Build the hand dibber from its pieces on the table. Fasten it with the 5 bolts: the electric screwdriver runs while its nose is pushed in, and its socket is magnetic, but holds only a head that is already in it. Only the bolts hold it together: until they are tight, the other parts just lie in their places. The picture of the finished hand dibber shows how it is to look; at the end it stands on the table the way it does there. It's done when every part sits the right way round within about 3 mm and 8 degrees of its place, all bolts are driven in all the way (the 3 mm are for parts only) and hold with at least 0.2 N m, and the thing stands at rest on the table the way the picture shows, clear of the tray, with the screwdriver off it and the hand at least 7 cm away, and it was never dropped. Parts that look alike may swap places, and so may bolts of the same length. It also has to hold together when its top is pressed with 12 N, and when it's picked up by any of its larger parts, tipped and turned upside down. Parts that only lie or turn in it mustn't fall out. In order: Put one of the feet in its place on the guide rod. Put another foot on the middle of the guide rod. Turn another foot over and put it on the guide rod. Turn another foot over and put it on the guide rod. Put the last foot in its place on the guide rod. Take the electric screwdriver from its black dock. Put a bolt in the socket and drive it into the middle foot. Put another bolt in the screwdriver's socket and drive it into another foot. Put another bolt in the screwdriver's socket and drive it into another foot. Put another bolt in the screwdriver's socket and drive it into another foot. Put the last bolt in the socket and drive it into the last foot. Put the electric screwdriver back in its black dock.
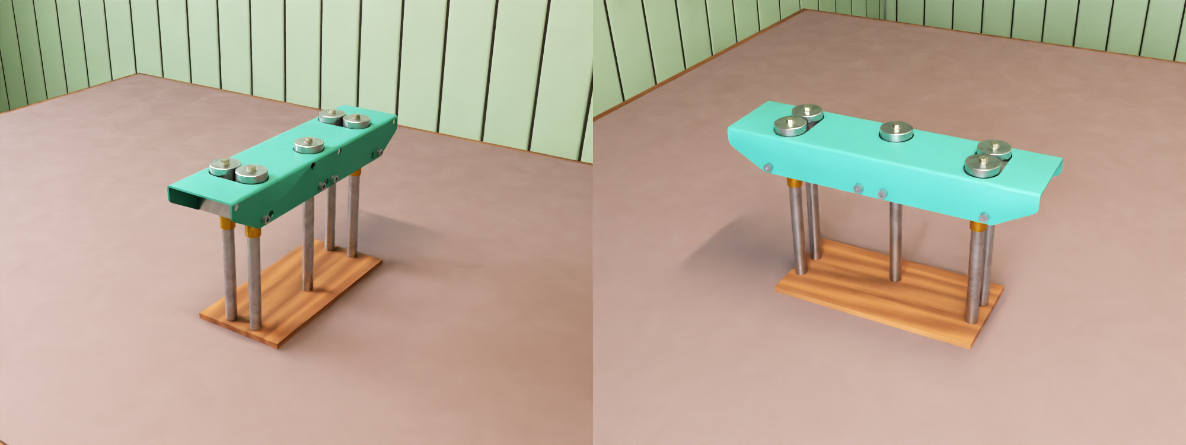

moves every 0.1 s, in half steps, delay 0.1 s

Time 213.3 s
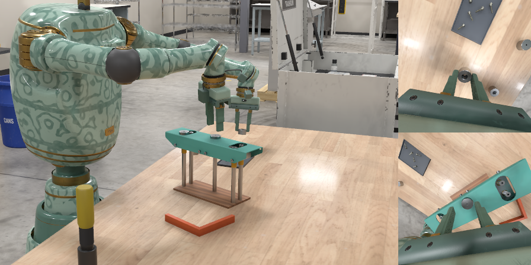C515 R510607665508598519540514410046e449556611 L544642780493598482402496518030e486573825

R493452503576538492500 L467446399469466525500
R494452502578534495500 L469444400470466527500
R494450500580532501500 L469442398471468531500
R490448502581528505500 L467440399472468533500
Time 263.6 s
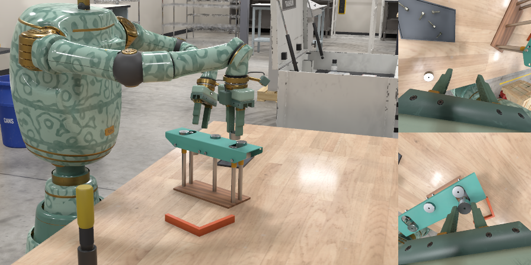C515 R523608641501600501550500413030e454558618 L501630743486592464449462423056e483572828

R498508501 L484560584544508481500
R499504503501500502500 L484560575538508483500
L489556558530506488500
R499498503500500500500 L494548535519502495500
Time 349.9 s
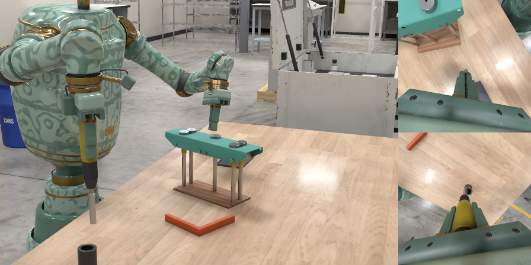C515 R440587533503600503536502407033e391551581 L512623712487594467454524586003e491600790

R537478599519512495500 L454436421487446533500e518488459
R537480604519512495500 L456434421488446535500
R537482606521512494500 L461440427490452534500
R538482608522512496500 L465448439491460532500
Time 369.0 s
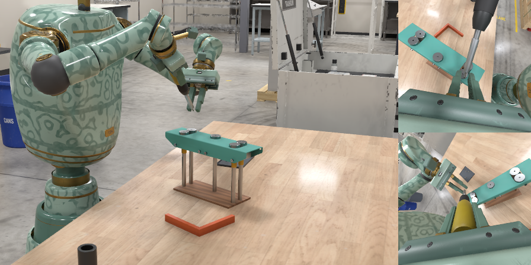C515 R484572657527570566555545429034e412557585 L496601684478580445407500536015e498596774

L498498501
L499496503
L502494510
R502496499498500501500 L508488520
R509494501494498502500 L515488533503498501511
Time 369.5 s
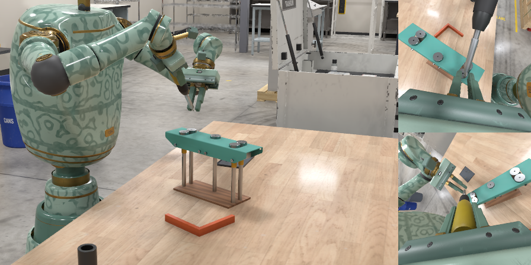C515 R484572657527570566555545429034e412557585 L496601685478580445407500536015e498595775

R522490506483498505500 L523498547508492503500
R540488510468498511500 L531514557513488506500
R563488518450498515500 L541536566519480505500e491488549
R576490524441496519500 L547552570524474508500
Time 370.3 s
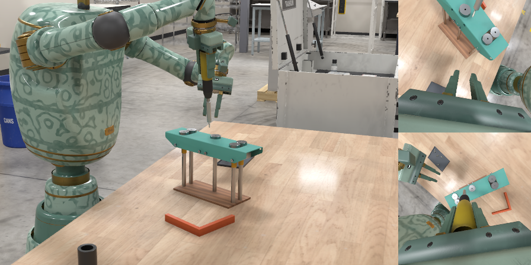C515 R506569662506599516553511416034e447532612 L511613710484591461401487509026e497590794

R517500506483498505500 L551558570528468500500
R505500502494498500500 L551560570528466500500
L550558568525468499500
R500498500500500500500 L552558572525468497500e490506513
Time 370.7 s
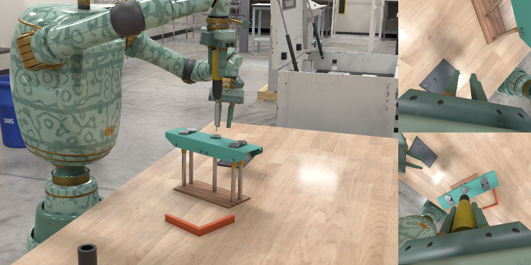C515 R511570664501600500554500416034e453528624 L523626725490597476402486483026e495589800

L549558571524466495500
L546558568521468494500
L541558561519472495500
L531554546515478494500
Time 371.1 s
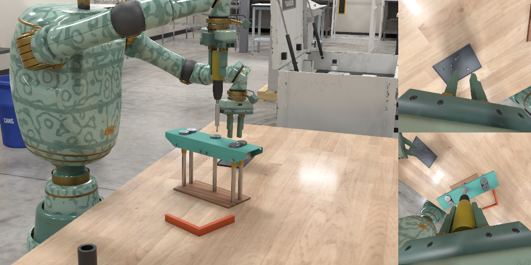C515 R511570664501600500554500416034e453528624 L534639741497600492410493458026e493590802

L519548527510486494500
L509538512
L503522503501498497500
L499508498
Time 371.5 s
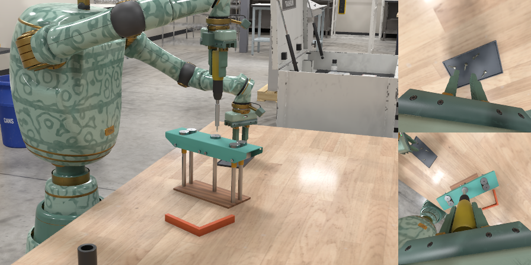C515 R511570664501600500554500416034e453528624 L539650748500600500415500447026e492593802

L497502497500500500500
hold
hold
hold
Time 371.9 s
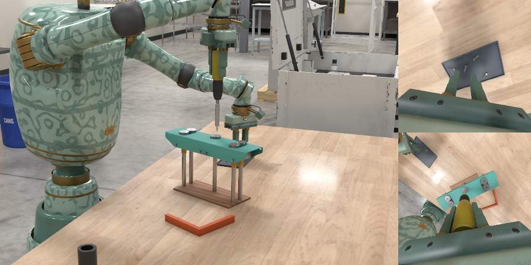C515 R511570664501600500554500416034e453528624 L539651748500600500415500447026e492594801

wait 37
R495500498
R494504496
R494506496
R497506497
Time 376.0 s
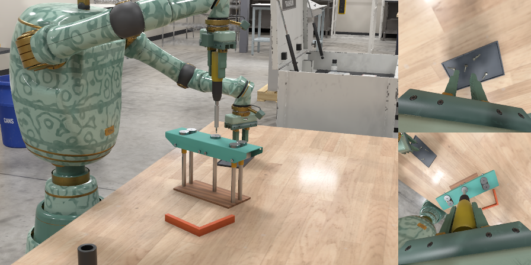C515 R511571664501600500554500416034e453528623 L538651747500600500415500447026e492594801

R497504499498500501500
R498502501
hold
R498500501
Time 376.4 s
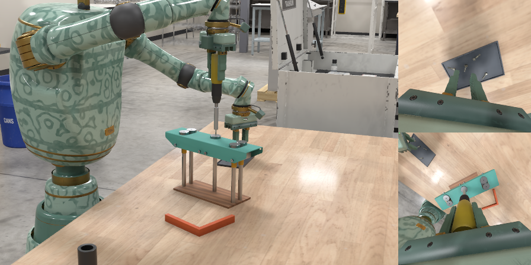C515 R511572663501600500554499416034e453529623 L539651747500600500415500447026e492594801

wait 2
R498500501
hold
R498502501
R497504499 L500498500
R498498501
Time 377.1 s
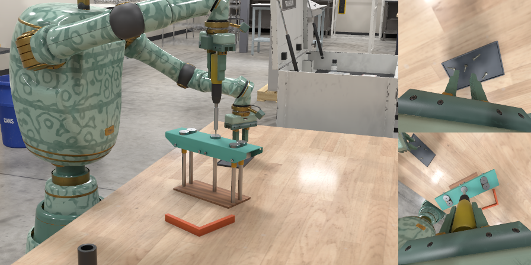C515 R511573663501600500554499416034e453529622 L538651747500600500415500447026e492594801

R500496500
L498500501
hold
hold
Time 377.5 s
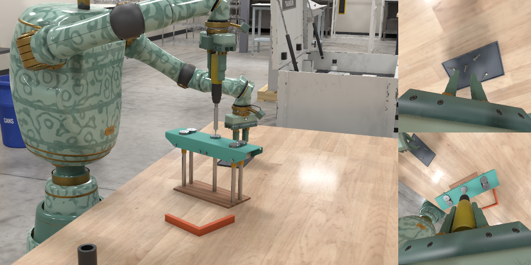C515 R511573663501600500554500416034e453529623 L539651747500600500415500447026e492594801

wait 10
R498496501
R498494501
R498496501
hold
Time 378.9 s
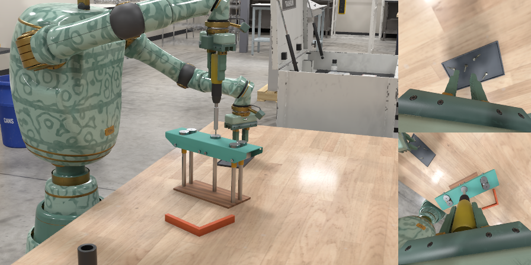C515 R511572663501600500554499416034e453529623 L538651748500600500415500447026e491594801

R498500501
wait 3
R498500501
hold
R498502501
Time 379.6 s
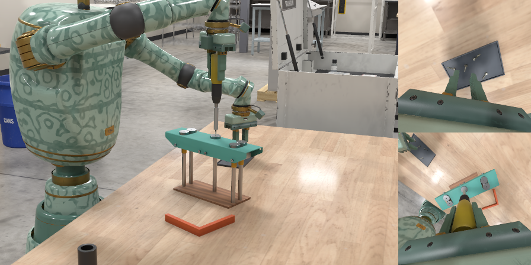C515 R511573663501600500554499416034e453529622 L538651748500600500415500447026e491594801

R498506501
R498498501
hold
hold
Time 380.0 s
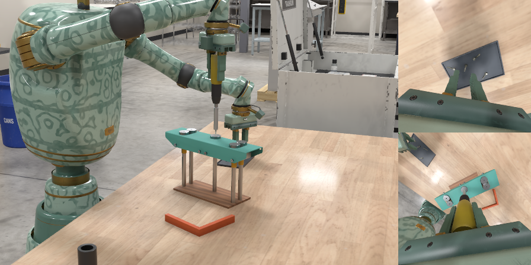C515 R510572664501600500554499416034e453529622 L538651748500600500415500447026e491594801

hold
hold
hold
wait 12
R498492501
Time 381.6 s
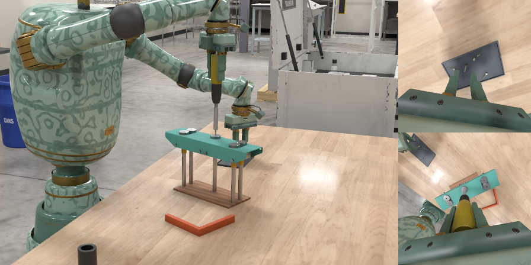C515 R510573664501600500554499416034e453529622 L538651748500600500415500447026e491594801

R498488501
R498486501
R498486501
R498488501
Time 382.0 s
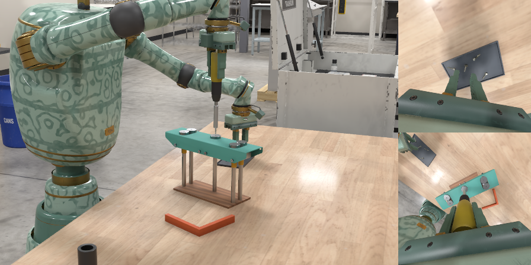C515 R510571664501600500554499416034e453528623 L538651748500600500415500447026e491594801

hold
hold
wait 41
R500500500
R500504500
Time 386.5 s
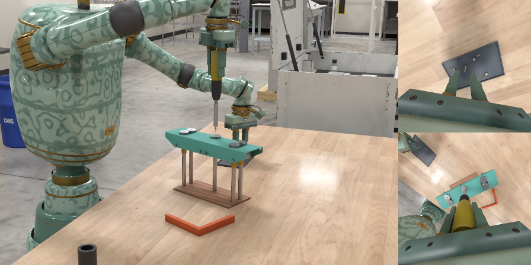C515 R510570664501600500554499416034e453528623 L538651748500600500415500447026e491594801

R501506502
R499506503
R498504501
hold
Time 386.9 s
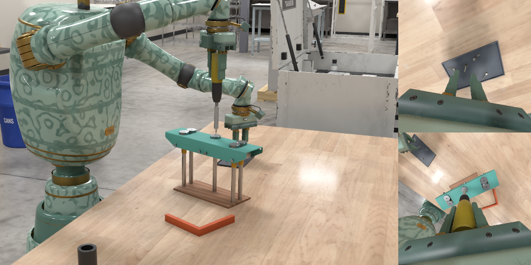C515 R511572664501600500554499416034e453529623 L538651748500600500415500447026e491594801

R498498501
R498498501
hold
R498498501
hold
R498500501
hold
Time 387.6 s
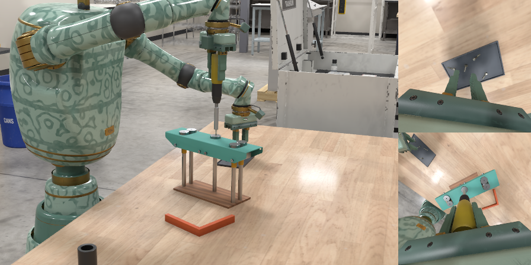C515 R511573664501600500554499416034e453529623 L538651748500600500415500447026e491594801

R498504501
R498506501
R500496500
hold
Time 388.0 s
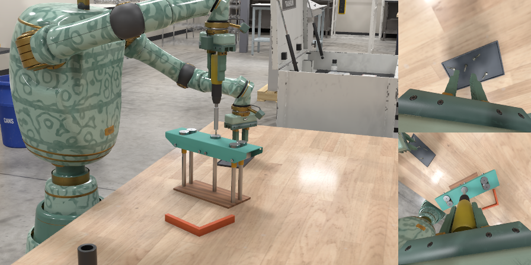C515 R511573664501600500554499416034e453529623 L538651748500600500415500447026e491594801

R498498501
hold
hold
hold
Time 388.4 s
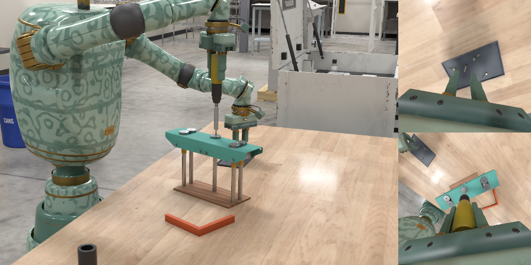C515 R511573664501600500554499416034e453529623 L538651748500600500415500447026e491594801

hold
hold
hold
hold
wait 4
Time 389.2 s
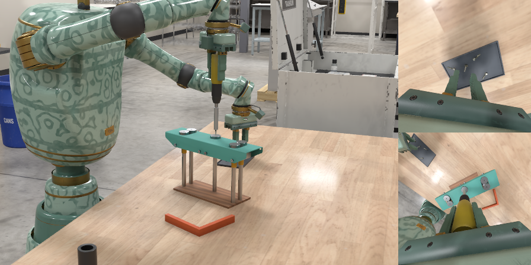C515 R511573664501600500554499416034e453529623 L538651748500600500415500447026e491594801

hold
R498494501
hold
R497496499
R499500498
hold
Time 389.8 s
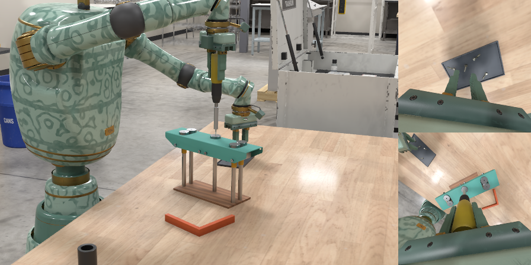C515 R511572664501600500554499416034e453529623 L538651748500600500415500447026e491594801

R498498501
hold
R498498501
hold
R498500501
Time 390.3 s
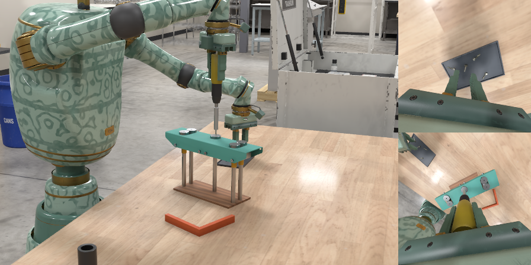C515 R511573664501600500554499416034e453529623 L538651748500600500415500447026e491594801

R498502501
R498506501
R500504500
R500502500
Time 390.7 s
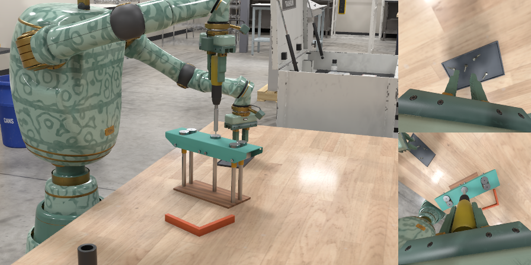C515 R511574664501600500554499416034e453530622 L538651748500600500415500447026e491594801

R498500501
hold
hold
hold
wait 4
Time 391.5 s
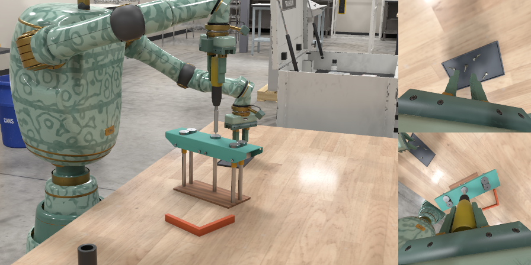C515 R511574664501600500554499416034e453530622 L538651748500600500415500447026e491594801

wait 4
R498498501
R498504501
R500510500
R500512500500502500500
R500512500
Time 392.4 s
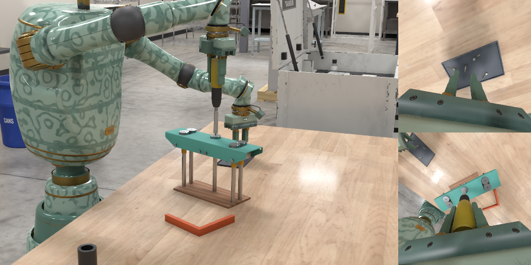C515 R511576664501600500554500416034e453531622 L538651748500600500415500447026e491594801

R500512500
R499510498502502499500
hold
R500510500500502500500
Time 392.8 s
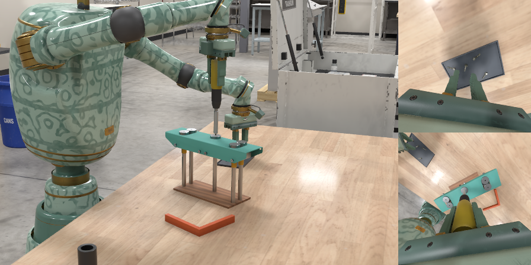C515 R511576664501600500553500415034e453531622 L538651748500600500415500447026e491594801

hold
hold
R500510500500502500500
hold
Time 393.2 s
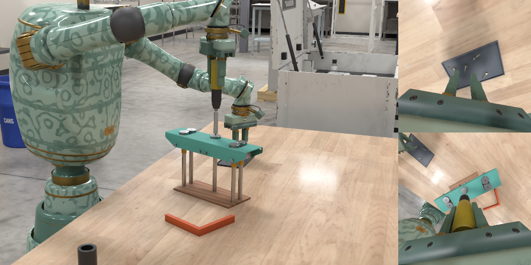C515 R511577664501600500552499415034e454531622 L538651748500600500415500447026e491594801

R500512500
R500512500500502500500
hold
hold
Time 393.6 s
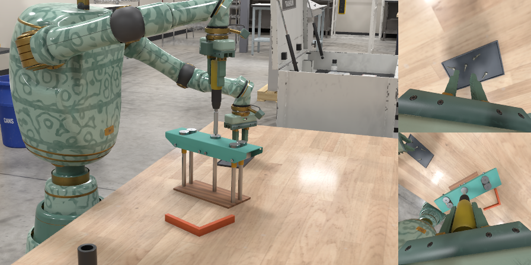C515 R511577664501600500551499414034e454531622 L538651748500600500415500447026e491594801

R500510500500502500500
hold
R500510500
R500510500502502499500
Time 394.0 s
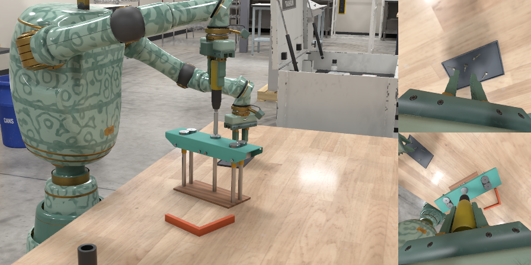C515 R511577664501600500550499414034e454531622 L538651748500600500415500447026e491594801

R500512500
hold
R500510500500502500500
hold
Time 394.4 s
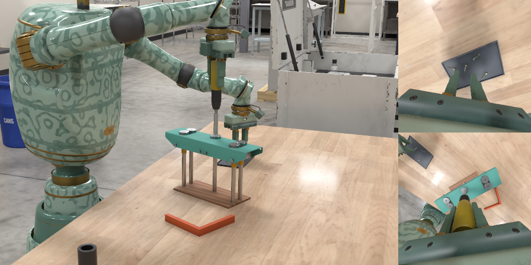C515 R511577664501600500549499413034e453531622 L538651748500600500415500447026e491594801

R500512500
hold
R500512500500502500500
hold
